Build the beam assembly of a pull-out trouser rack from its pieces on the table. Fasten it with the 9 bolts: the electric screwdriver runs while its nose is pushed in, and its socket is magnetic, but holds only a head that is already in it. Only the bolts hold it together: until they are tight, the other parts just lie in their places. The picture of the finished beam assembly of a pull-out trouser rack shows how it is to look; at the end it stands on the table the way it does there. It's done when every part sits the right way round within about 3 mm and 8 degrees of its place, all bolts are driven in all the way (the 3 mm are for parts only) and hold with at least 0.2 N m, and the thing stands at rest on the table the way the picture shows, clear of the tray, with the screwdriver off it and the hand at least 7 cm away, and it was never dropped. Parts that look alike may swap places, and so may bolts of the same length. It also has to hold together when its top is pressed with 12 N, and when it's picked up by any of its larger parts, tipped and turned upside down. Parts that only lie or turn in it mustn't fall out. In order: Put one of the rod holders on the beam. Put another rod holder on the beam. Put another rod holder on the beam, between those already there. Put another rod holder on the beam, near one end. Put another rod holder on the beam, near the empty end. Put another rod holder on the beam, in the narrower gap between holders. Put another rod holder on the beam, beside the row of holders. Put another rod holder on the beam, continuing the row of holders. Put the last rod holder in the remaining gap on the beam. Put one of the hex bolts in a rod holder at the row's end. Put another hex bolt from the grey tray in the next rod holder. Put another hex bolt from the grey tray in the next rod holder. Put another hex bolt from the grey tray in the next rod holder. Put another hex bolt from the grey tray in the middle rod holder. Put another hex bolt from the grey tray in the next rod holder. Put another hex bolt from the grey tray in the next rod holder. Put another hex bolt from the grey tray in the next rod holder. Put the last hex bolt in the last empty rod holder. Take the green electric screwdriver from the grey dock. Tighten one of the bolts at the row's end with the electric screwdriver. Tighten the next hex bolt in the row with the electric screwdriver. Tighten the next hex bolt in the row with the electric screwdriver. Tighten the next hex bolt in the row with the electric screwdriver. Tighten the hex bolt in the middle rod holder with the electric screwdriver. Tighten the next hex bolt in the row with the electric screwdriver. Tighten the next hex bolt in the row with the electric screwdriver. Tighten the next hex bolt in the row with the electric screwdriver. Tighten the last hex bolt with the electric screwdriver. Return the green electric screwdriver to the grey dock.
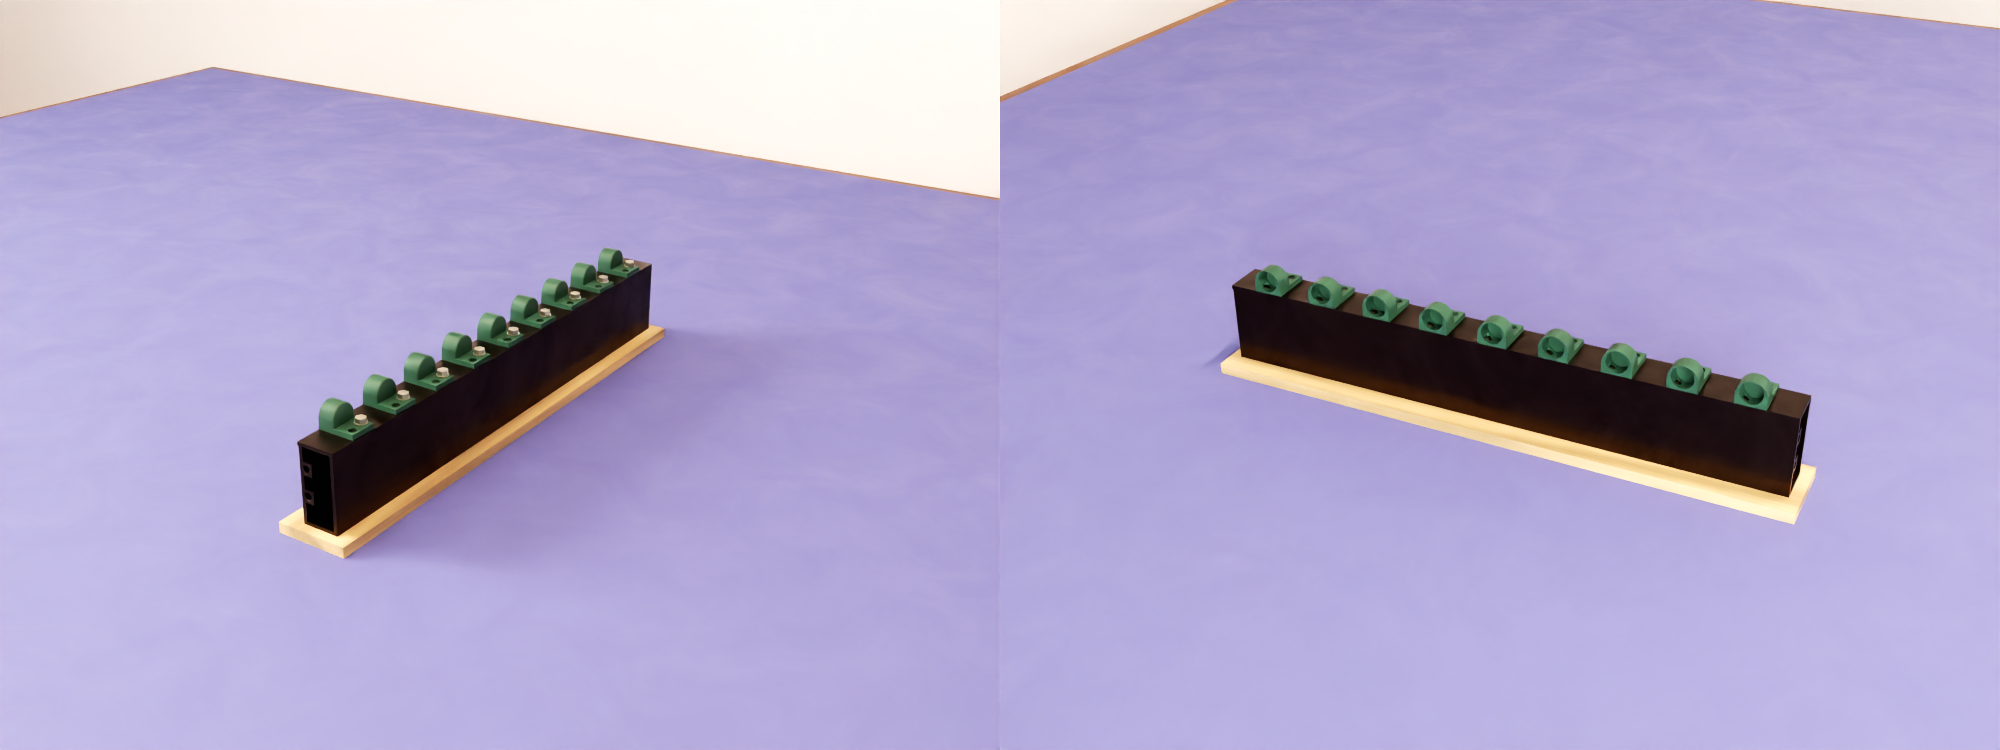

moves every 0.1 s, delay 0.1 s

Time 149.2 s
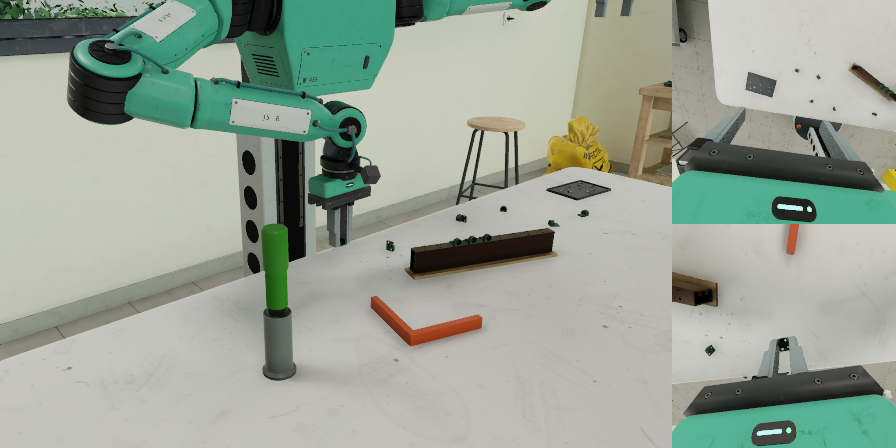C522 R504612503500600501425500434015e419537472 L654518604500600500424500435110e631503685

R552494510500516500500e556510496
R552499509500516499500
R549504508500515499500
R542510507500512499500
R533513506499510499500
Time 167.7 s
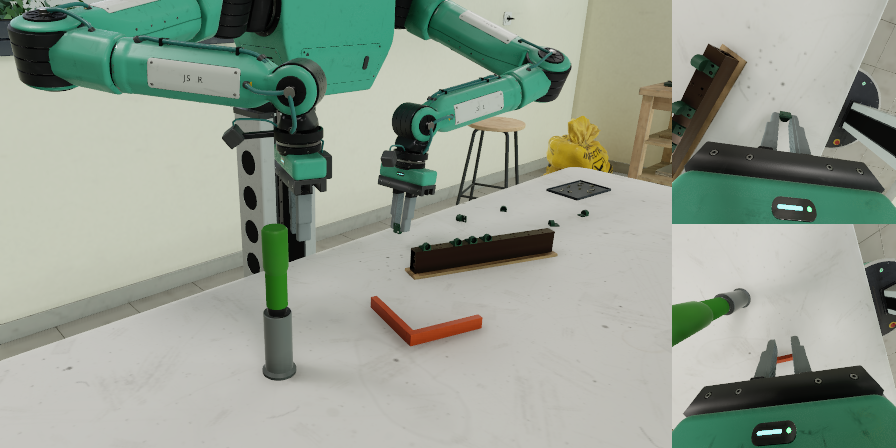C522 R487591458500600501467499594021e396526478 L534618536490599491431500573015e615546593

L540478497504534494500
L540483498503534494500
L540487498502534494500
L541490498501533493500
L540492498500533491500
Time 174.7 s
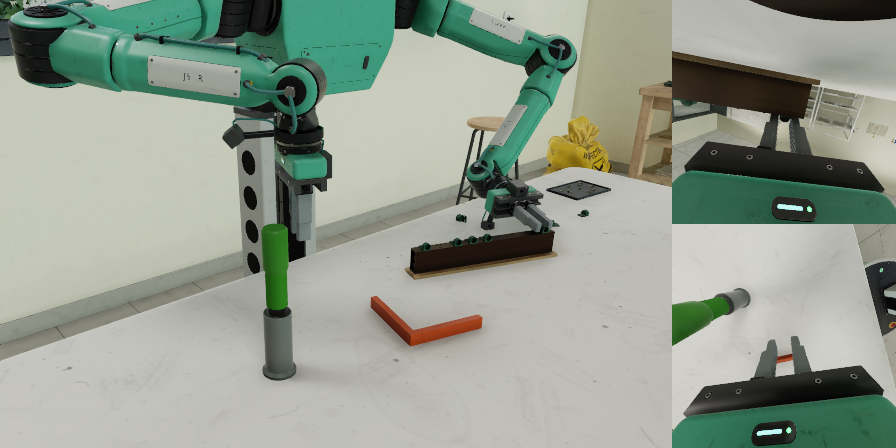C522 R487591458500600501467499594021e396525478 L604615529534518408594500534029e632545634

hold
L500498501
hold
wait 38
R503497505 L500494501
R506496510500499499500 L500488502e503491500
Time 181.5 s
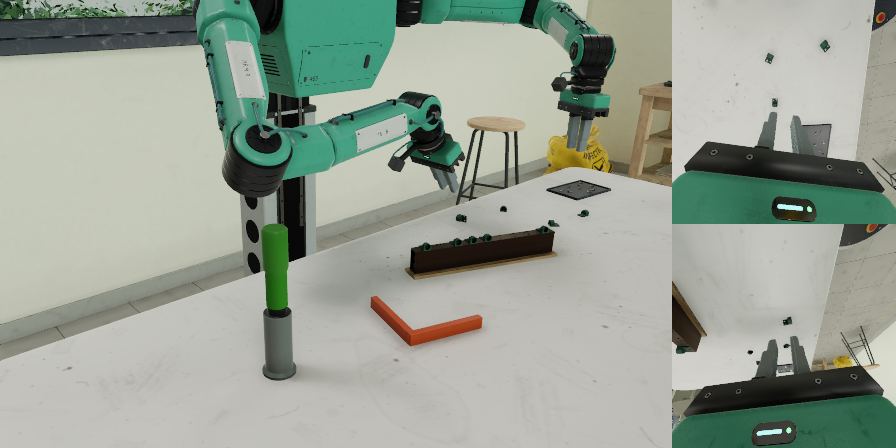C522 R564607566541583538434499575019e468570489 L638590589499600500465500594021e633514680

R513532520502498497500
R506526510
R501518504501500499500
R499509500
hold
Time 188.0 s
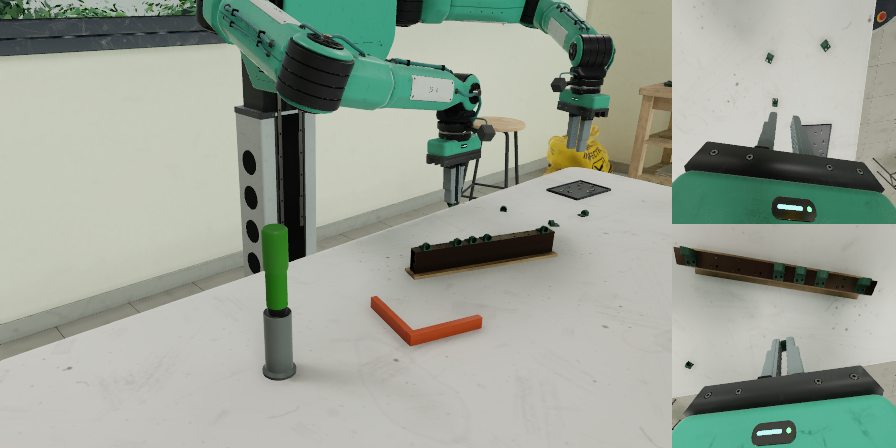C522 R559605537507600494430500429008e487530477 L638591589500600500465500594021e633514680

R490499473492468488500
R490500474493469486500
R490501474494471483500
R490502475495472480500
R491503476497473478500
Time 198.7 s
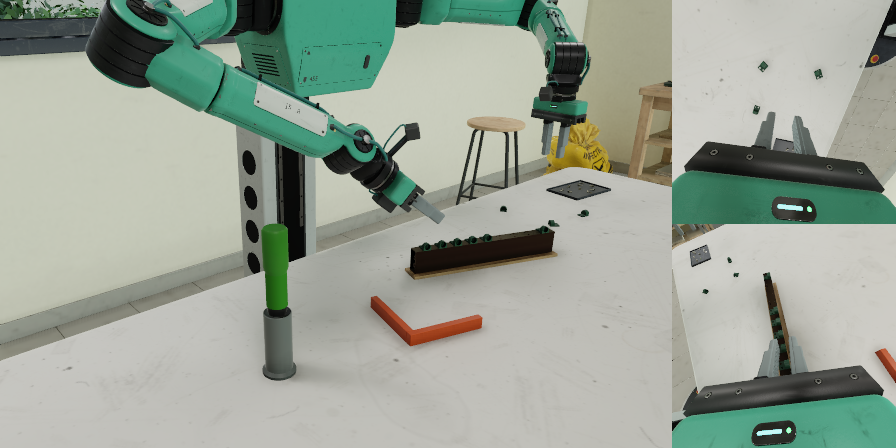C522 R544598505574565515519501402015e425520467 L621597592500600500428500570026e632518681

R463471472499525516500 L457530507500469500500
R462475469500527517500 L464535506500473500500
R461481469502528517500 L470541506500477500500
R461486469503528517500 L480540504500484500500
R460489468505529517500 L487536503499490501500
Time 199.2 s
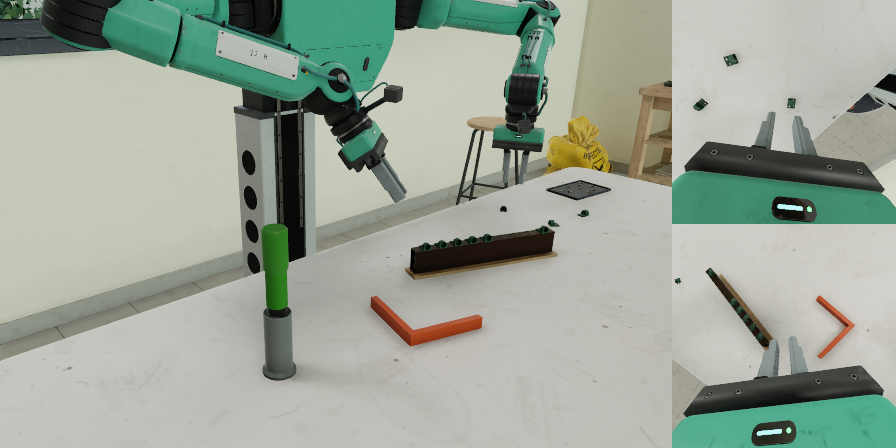C522 R526586491555583487476501403015e414510469 L605614595500600501406500534026e633523677

R460492467507529516500 L494527502
R460494466508528516500e490488504 L497517501500498500500
R460498466510528515500 L498508501
R460502466511529514500
R460505467512529512500
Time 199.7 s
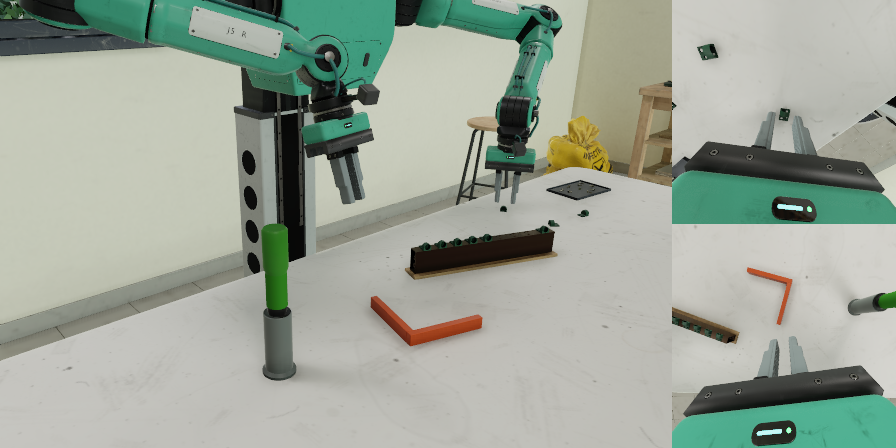C522 R505584474521596482431501428015e406504473 L603625596500600501404500527026e634528672

R462504468513528511500 L500498500
R466508473513524508500
R473512478510519506500
R482513486506513504500
R492510493503506502500e504499498
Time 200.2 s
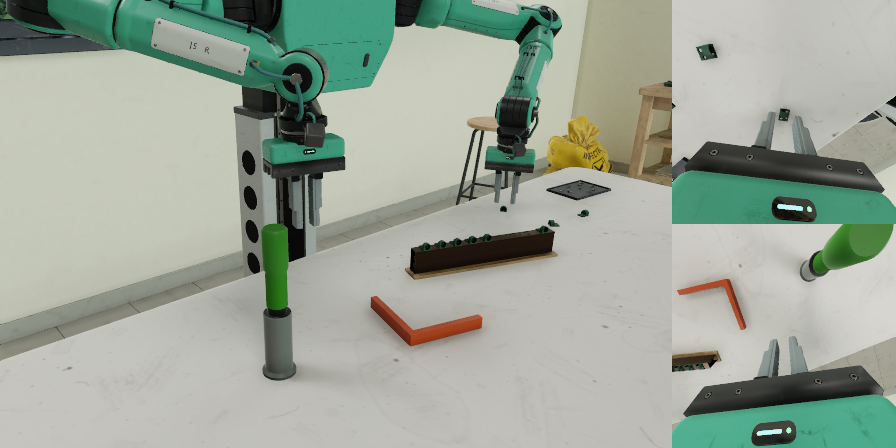C522 R488589459501600499407500465015e399506475 L603625595500600500404500527026e633528672

R497506498501502501500 Le500503500
Re504499499
Le500504501
R501497501e502497499
hold
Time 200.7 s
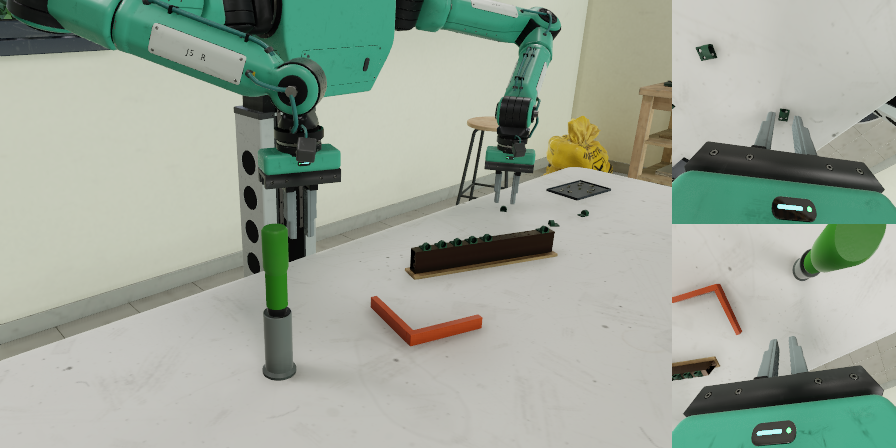C522 R487590458500600500406500466015e400505475 L603625595500600500404500527026e633530673

hold
hold
R499499501
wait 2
L500501501
L500504502
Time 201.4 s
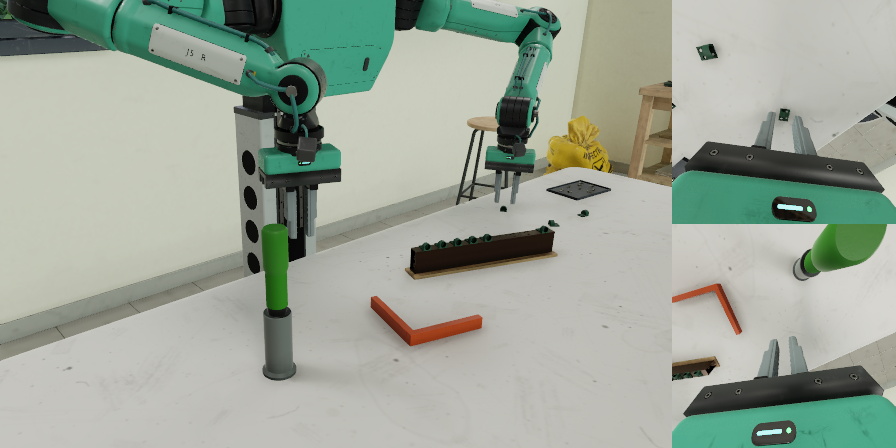C522 R487591458500600500406500466015e400506475 L603625595500600500404500527026e633530673

L500507502500499500500e500500496
Re502500499 L499509502
L499509501
L499508502
L500503501
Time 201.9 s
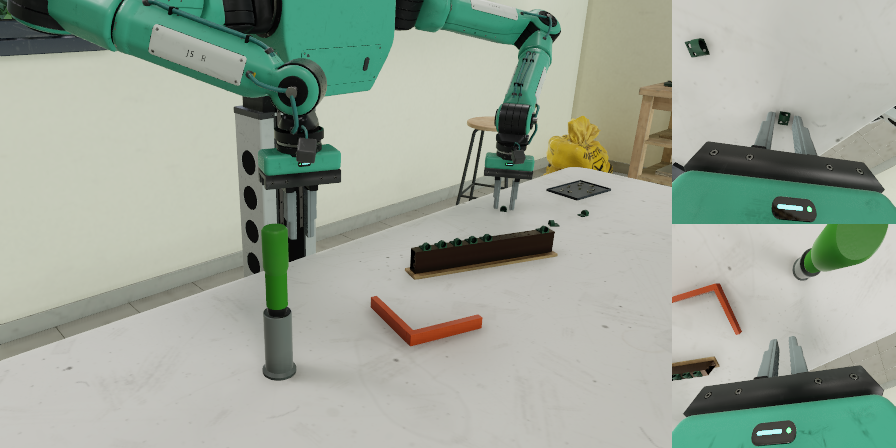C522 R487591458500600500406500466015e400506475 L603629596500600501404499526026e633531672

hold
hold
L499499500499500500474
hold
hold
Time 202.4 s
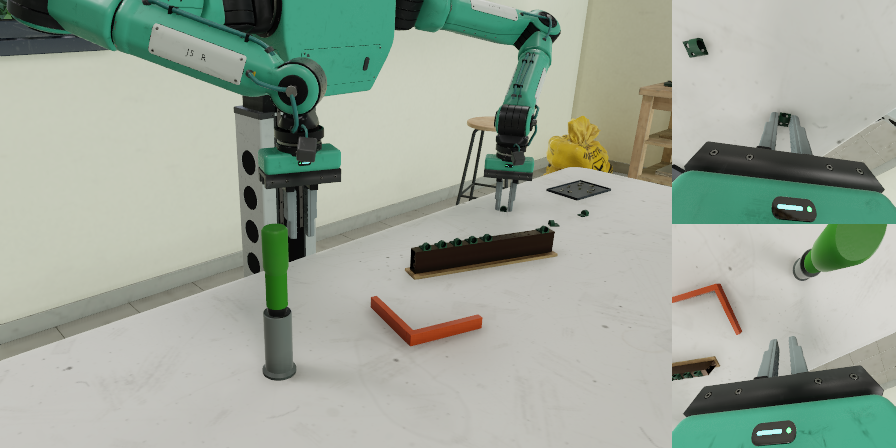C522 R487591458500600500406500466015e400506475 L603630596500600500404500526015e633532673

hold
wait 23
L500497501
L500491500
L499482497500499500500e502492497
L496471490501497499500
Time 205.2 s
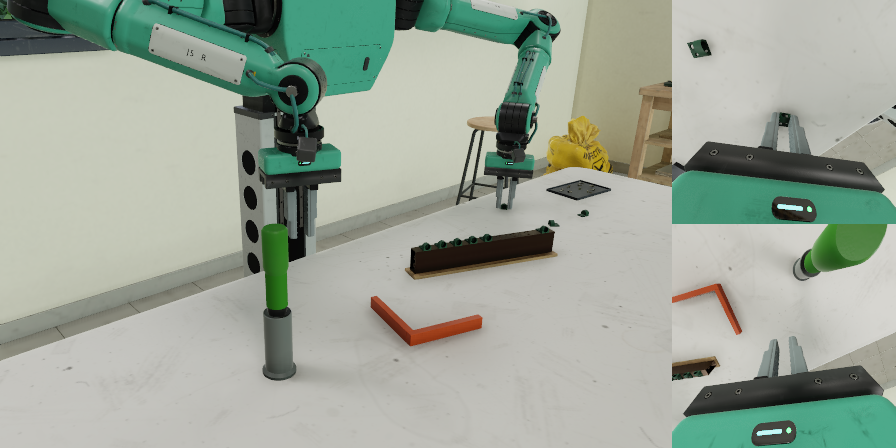C522 R487591458500600500406500466015e400506475 L603628596500600500403500526015e633531673

L492465480501495500500
L489464468500492500500
L486469459500490500500
L485476454500489500500
L484483451500489500500
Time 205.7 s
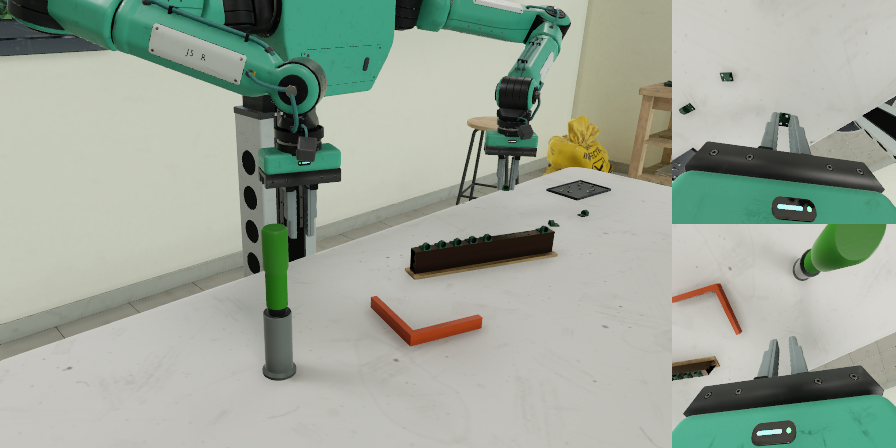C522 R487591458500600500406500466015e400506475 L598611581500600500401500513015e636528663

L485487449500488500500e501504443
L485490448500488500500
L485493449499488500500
L485496450499488499500
L485498451500488500500
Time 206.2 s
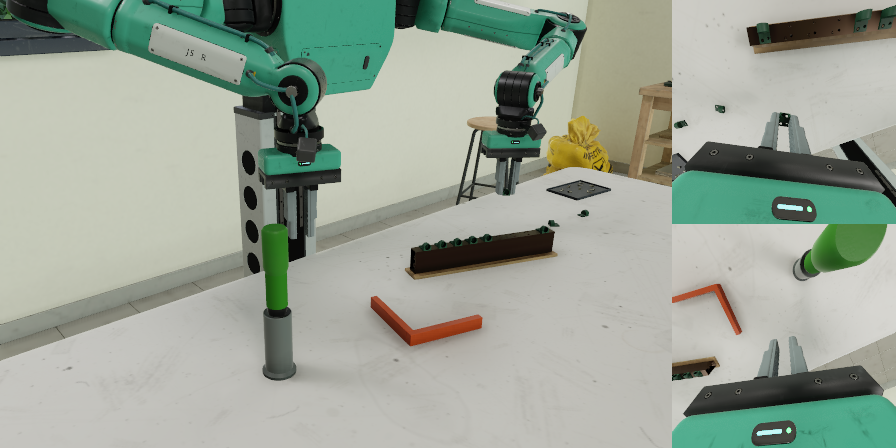C522 R487591458500600500406500466015e400505475 L589606551500600501401500489015e635532629

L484501451500488500500e486507449
L485505451499488500500
L487509455499489499500
L490515463499491500500
L492518474499493500500
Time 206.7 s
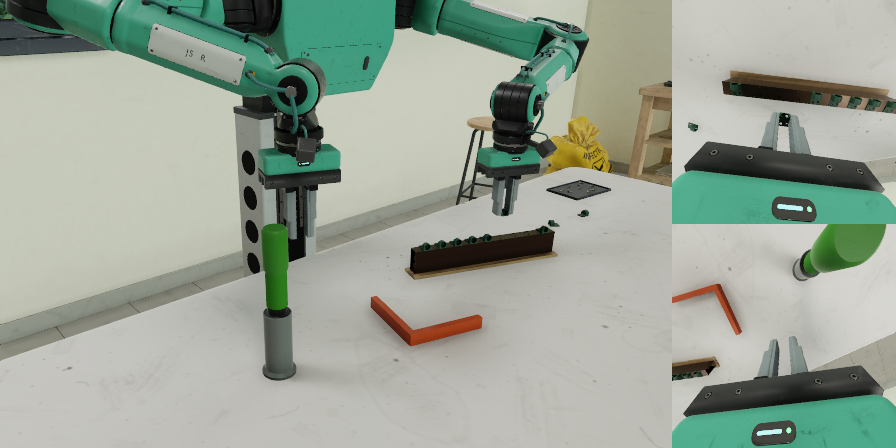C522 R487591458500600500406500466015e400505475 L581610526500600502405501469015e626537605

L496516487
L499511496
hold
hold
hold
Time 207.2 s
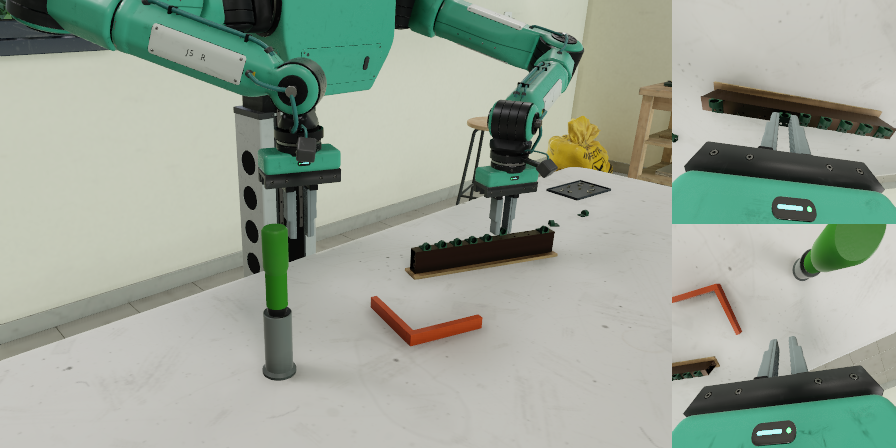C522 R487591458500600500406500466015e400505475 L580615522500600501406500466015e623541602

hold
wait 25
L500500501
L501501501
L501502501
L501502502
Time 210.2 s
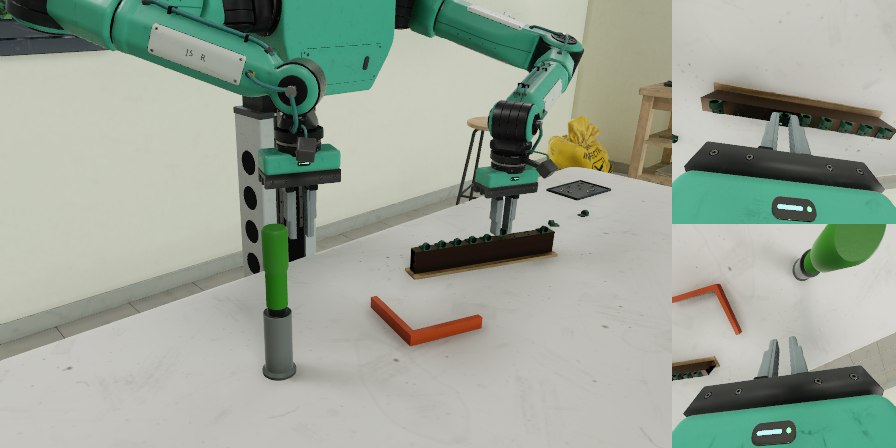C522 R487591458500600500406500466015e400505475 L581616522500600501406500466015e623541602

L500503502
L500503502
L500502501
L500501501
L500502501
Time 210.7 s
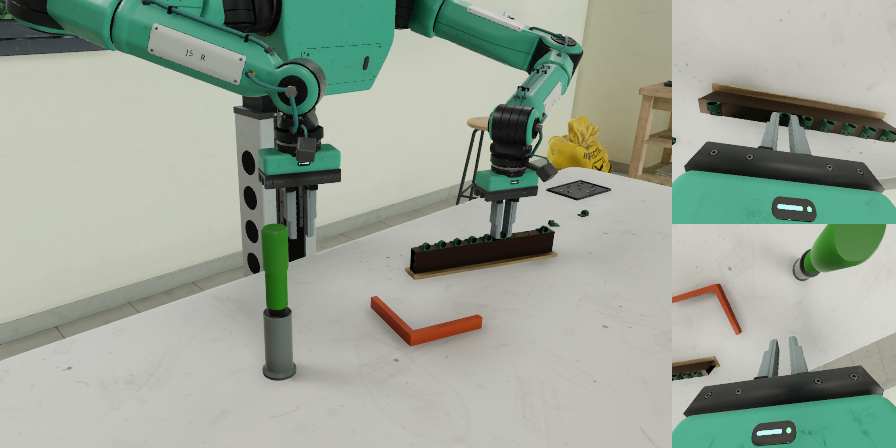C522 R487591458500600500406500466015e400505475 L581617522500600501406500466015e623542602

L500502502
L501502502e500499499
hold
hold
hold
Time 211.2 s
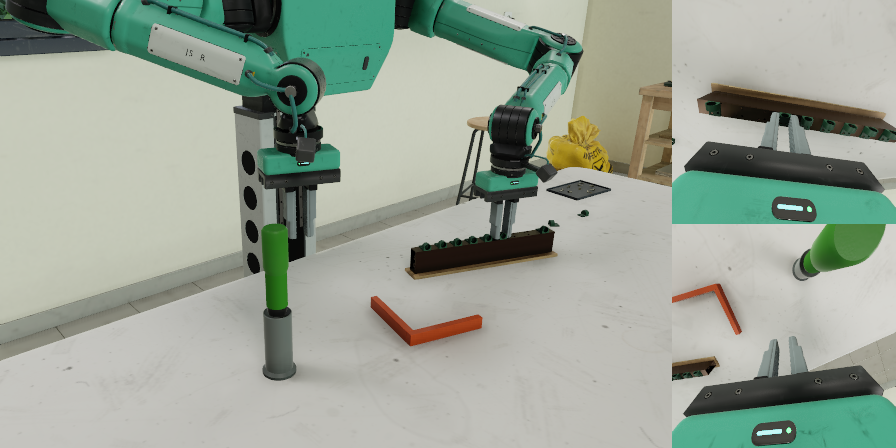C522 R487591458500600500406500466015e400505475 L581617522500600501406500466015e623541602

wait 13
L501502501500499500514
L500502502500499500506
L500499502
hold
L500499501
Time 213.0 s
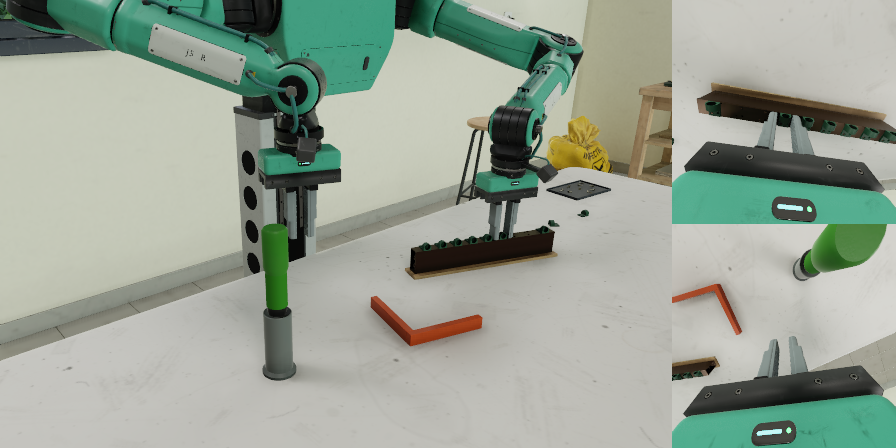C522 R487591458500600500406500466015e400506475 L581618522500600501406500466021e623541603

hold
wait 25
L500494501
L500488501
L504481506500506500500
L511476513500513500504
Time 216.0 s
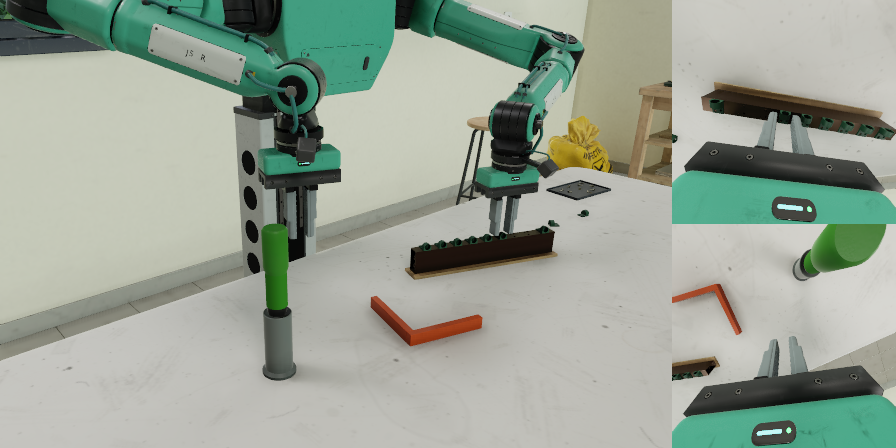C522 R487591458500600500406500466015e400505475 L581615522500600501406500466021e624540603

L518478521500521500500
L523486528500527500500e516483527
L525493531500531500500
L526495530500532500500
L525497530500532500500
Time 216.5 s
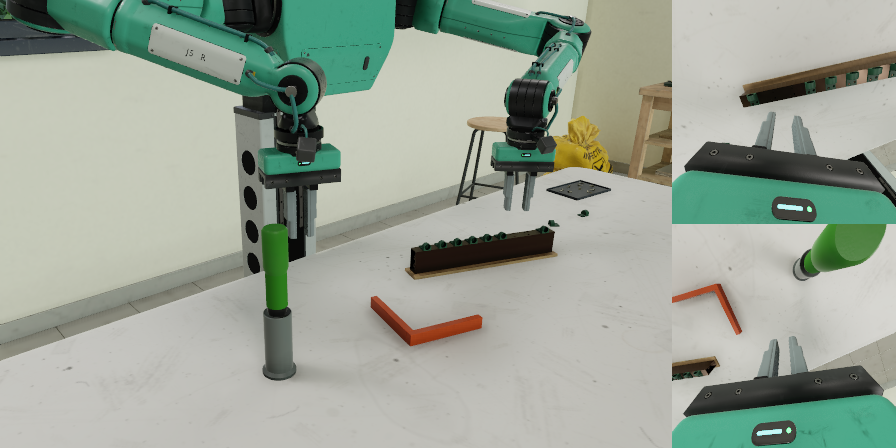C522 R487591458500600500406500466015e400505475 L592607535500600500401500511025e631532614

L525499530500532500500
L526501529500532500500
L527502528500532500500e507490529
L527504529500532500500
L526507531500531500500
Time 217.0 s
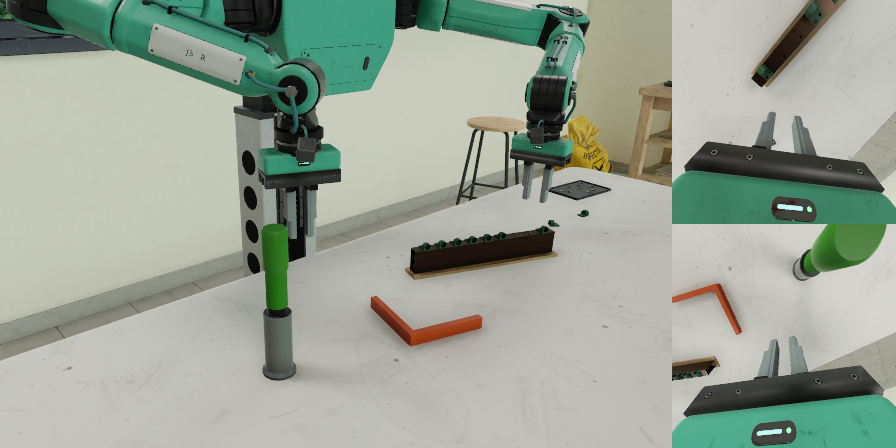C522 R487591458500600500406500466015e400506475 L605607549500600500423500564025e636528632

L525509531501531500500
L525511531500532500500
L526514530500532500500e500496526
L526520529500531500500
L521524525500526500500
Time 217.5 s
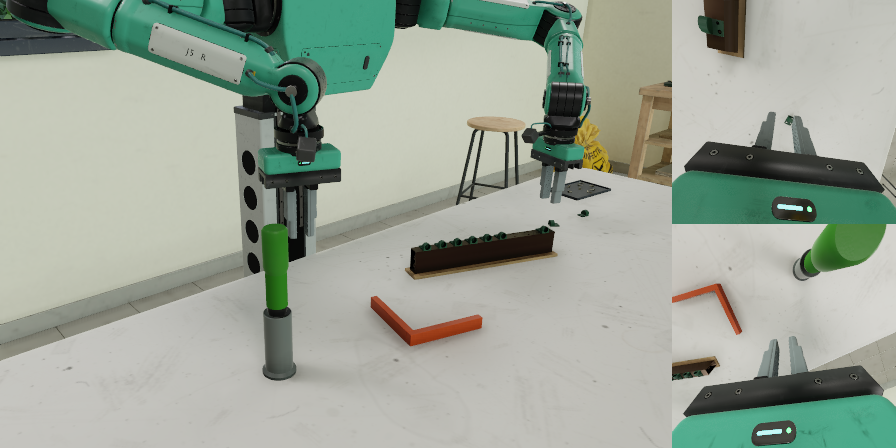C522 R487590458500600500406500466015e400505475 L619613565500600500470500596025e638525649

L515527519500519500500
L508522510500511499500
L503515505500505499500
L500507502
hold
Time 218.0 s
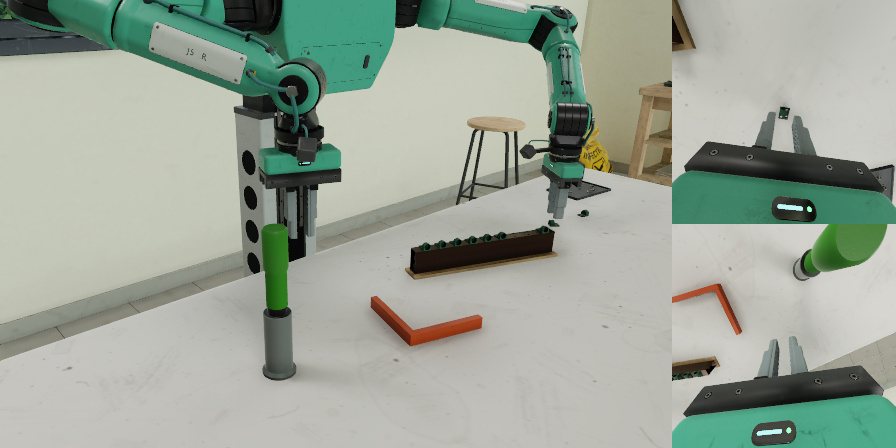C522 R487591458500600500406500466015e400505475 L625625571500600500495500600025e637528654

hold
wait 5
L500500501
L500503500
L500506500
L500509501500499500500
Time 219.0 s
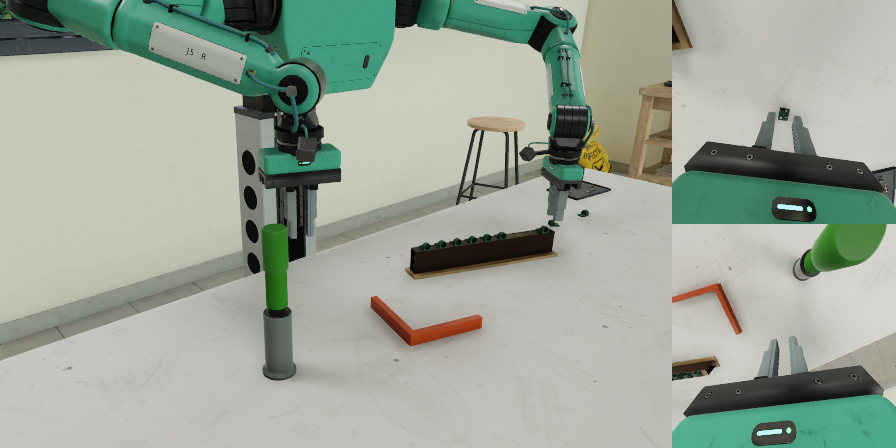C522 R487591458500600500406500466015e400505475 L625626571500600500495500600025e637528654

L500509501
L499507501
L499504501
hold
hold
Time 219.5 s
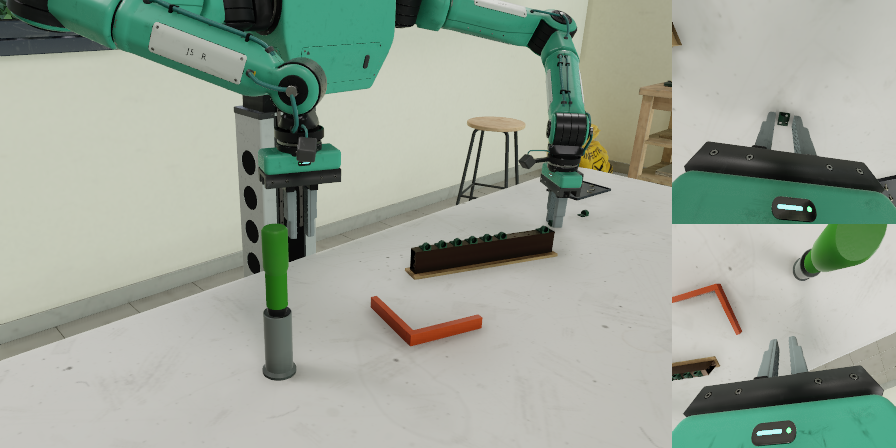C522 R487591458500600500406500466015e400505475 L625630571500600500494500600025e636530653

L500499501500500500475
hold
hold
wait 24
L499497500
L499491500
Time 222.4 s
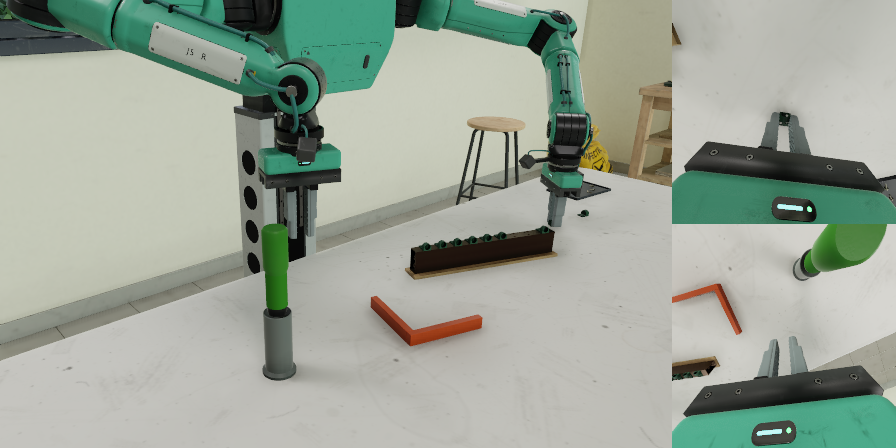C522 R487591458500600500406500466015e400505475 L625630571500600500494500600015e636530653

L497481497500496500500
L492470491500488500500e503488496
L486465484500480500500
L480469477500472500500
L476476473500468500500
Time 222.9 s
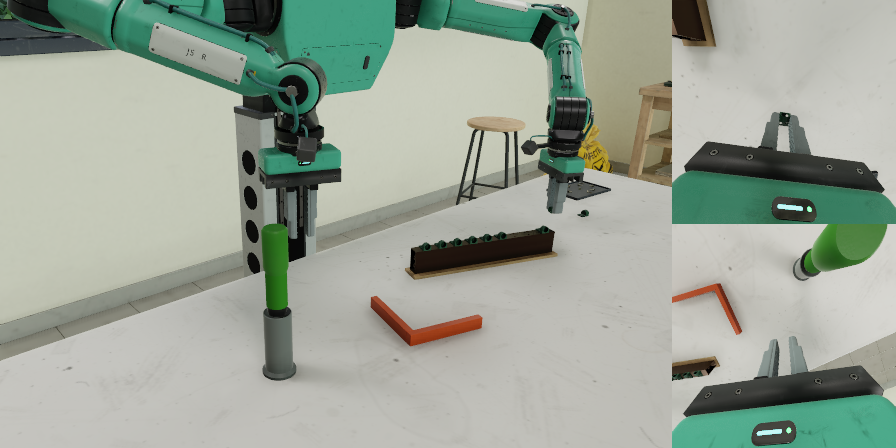C522 R487591458500600500406500466015e400505475 L622619568500600500478500598015e637526652

L475483472500466500500
L476487471500466500500e498503468
Re501502499 L477491470500466500500
L477493470500465500500
L477495471500465500500
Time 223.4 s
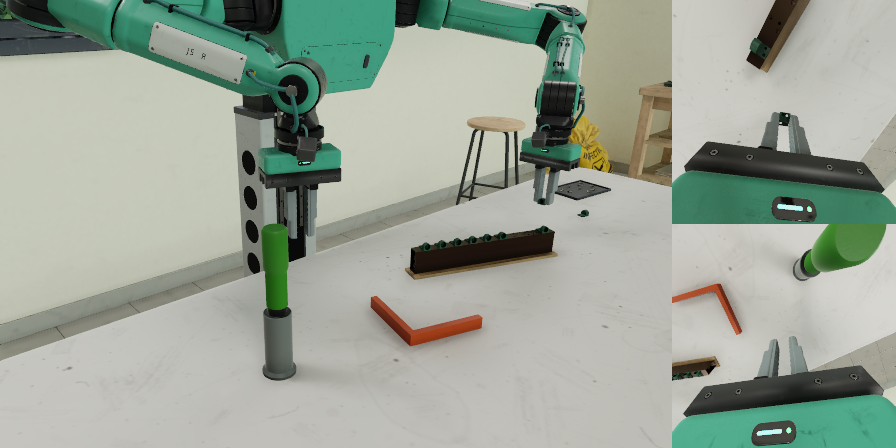C522 R487591458500600500406500466015e400505475 L610610552500600501426500567015e637527637

L477496471499466500500
L477498471499466500500e492509466
Re502500499 L477501472500466500500
L477503472500466500500
L478507473500468500500
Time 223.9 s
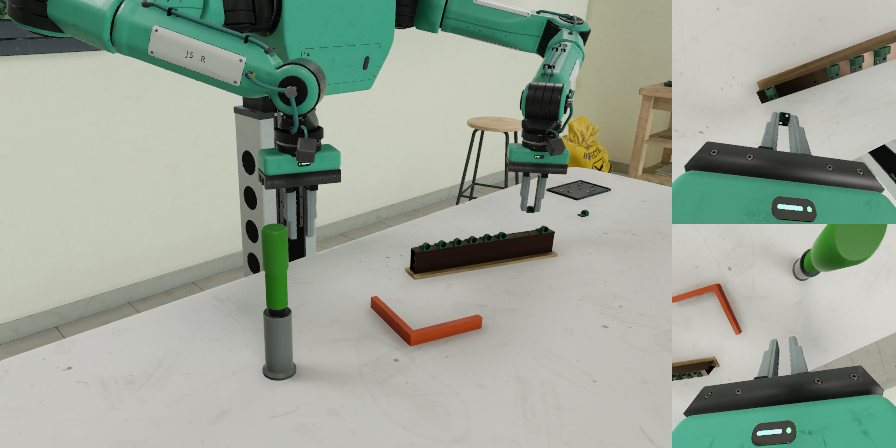C522 R487591458500600500406500466015e400506475 L598609537500600501401500511015e633532620

L481510477499472500500
L486510483499479500500
L492510491499488500500
L497508497500495500500
L499504500500498500500
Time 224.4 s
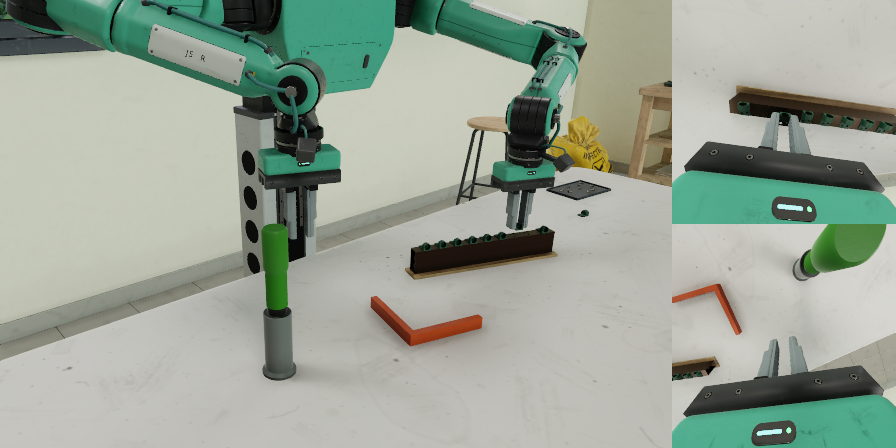C522 R487591458500600500406500466015e400506475 L589615525500600501406500467015e626539608

hold
hold
hold
hold
hold
L500499502
hold
hold
L500499501
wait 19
L500500501
L499502501499500499500
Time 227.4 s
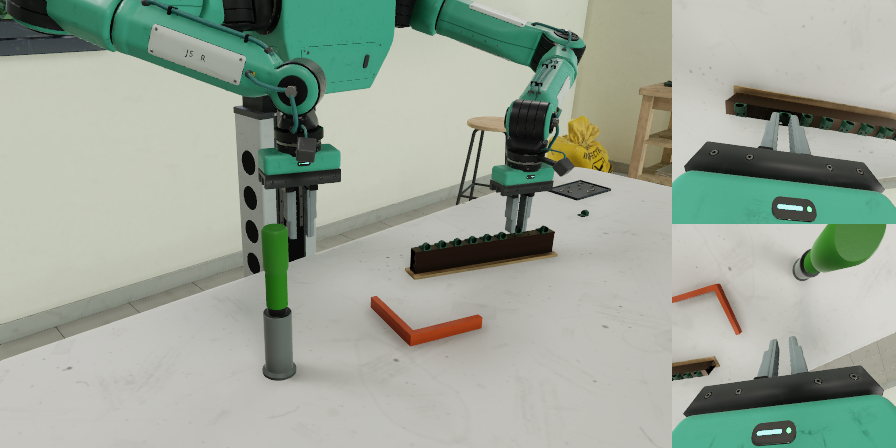C522 R487591458500600500406500466015e400506475 L589615525500600501406500466015e626539608

L499503501
L499502501499500500500
L500502501
L500502501
L500502501
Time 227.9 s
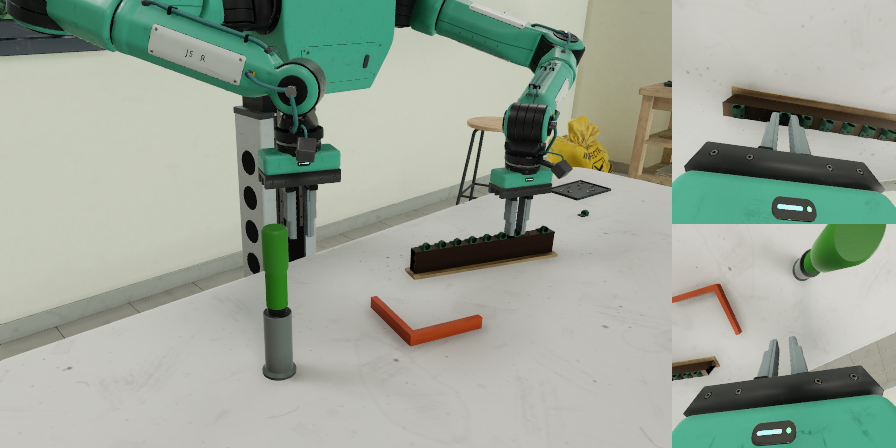C522 R487591458500600500406500466015e400506475 L588617525500600500406500466015e626540608

L500502501
hold
hold
hold
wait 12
L500501501500500500515
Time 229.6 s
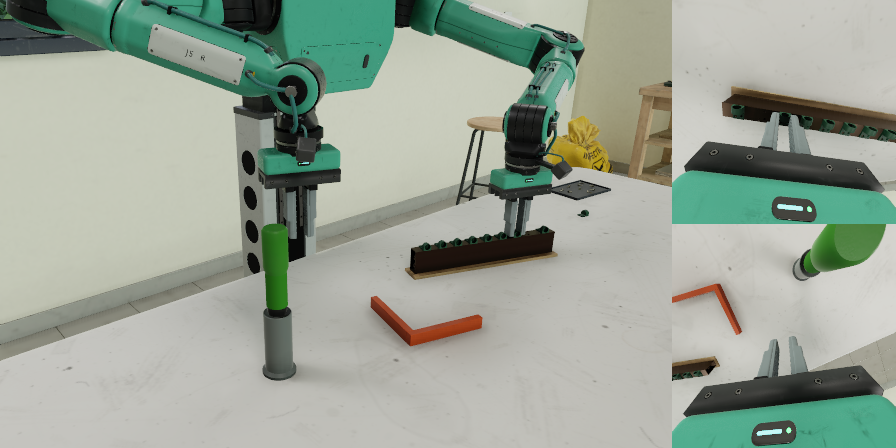C522 R487591458500600500406500466015e400506475 L588617525500600500406500466015e626540608

L499500501500500500506
L499499501
hold
hold
hold
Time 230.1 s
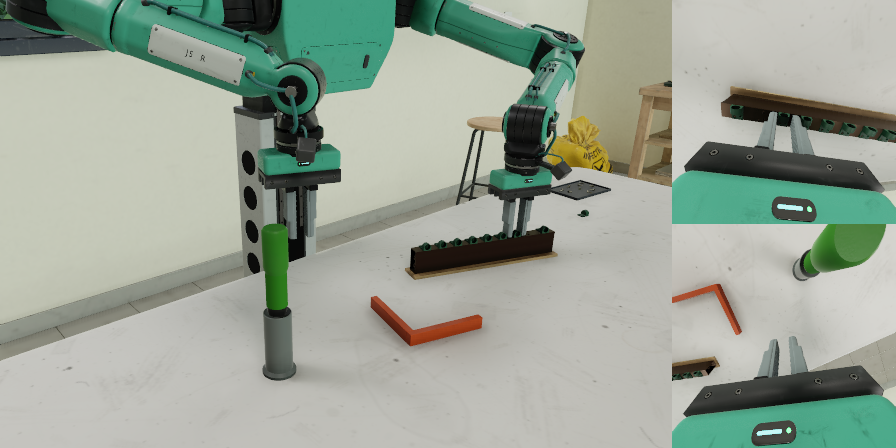C522 R487591458500600500406500466015e400506475 L588617525500600500406500466021e626540608

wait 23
L500498501
L500492502
L501485503
L508476509499505500500
L516471517500511500504e514480518
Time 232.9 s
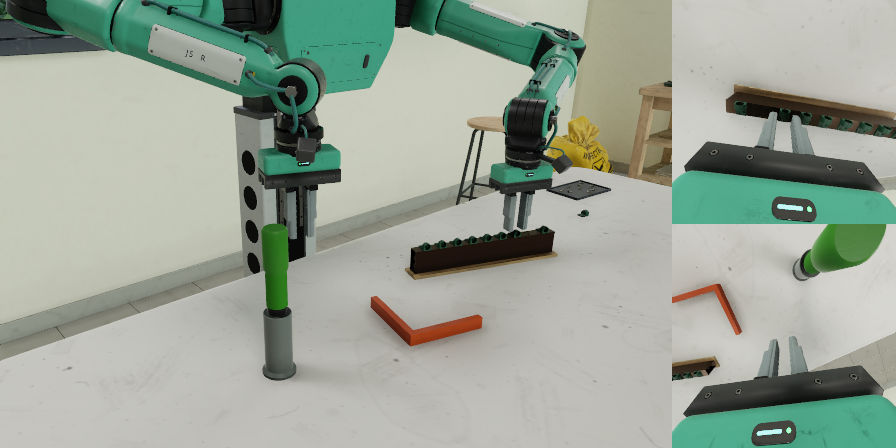C522 R487591458500600500406500466015e400506475 L588613526500600500406500467021e626539608

L526475528500518500500
L533483536500522500500
L538490540500525500500
L538495541501526500500e512487544
L537499541501525500500
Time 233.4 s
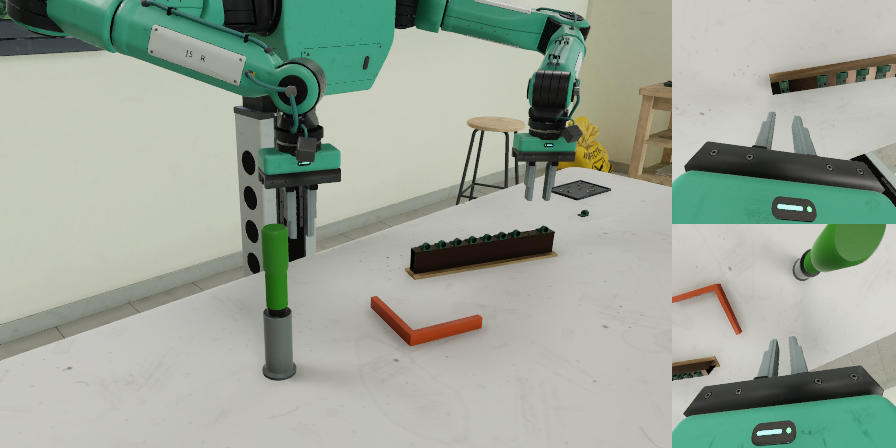C522 R487591458500600500406500466015e400506475 L604604542500600499400500503025e635530626

L536500542500525500500
L536501541500526500500
L536502541501526500500e501490540
L537505539501526500500
L537508539500526500500
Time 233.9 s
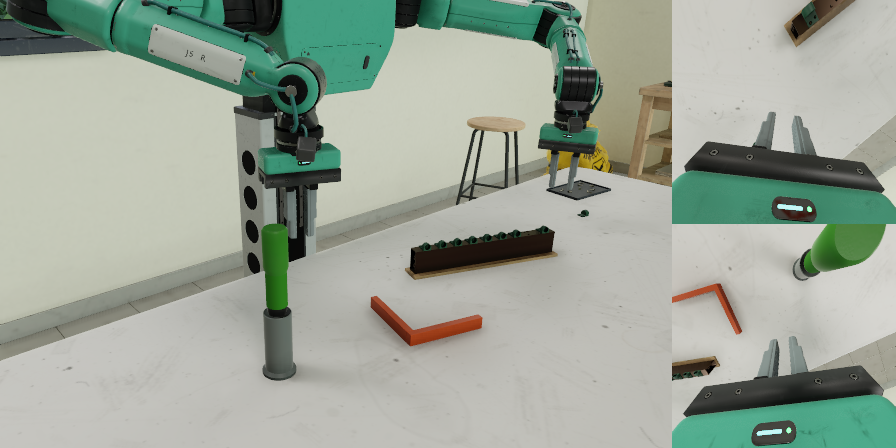C522 R487590458500600500406500466015e400506475 L624604562500600500412500548025e638525650

L536513539500525500500
L536516539500524499500
L534522537500523499500
L531526534500521500500
L524529526500516500500e498503508
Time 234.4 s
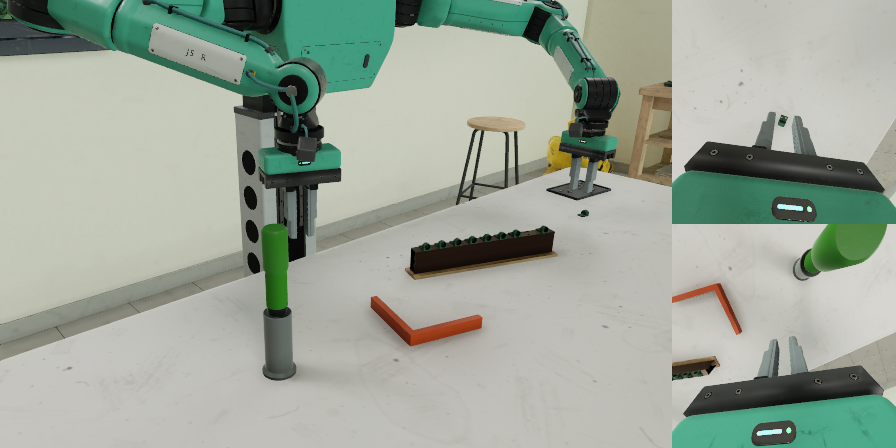C522 R487591458500600500406500466015e400506475 L644615584499600500444500583025e635524669

L516528517500511499500
L507521508500506499500
L502513504
hold
L499501501
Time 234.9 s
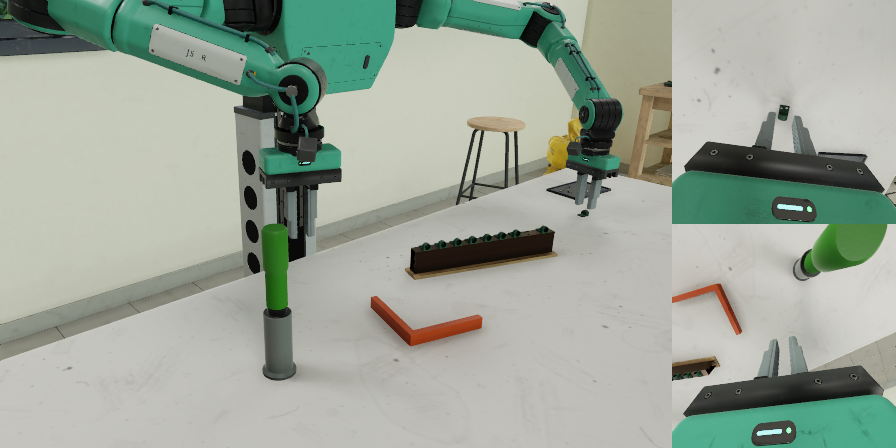C522 R487591458500600500406500466015e400506475 L649625588500600500453500588025e635526670

hold
hold
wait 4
L500501500500501500500
L500504500
L499508500
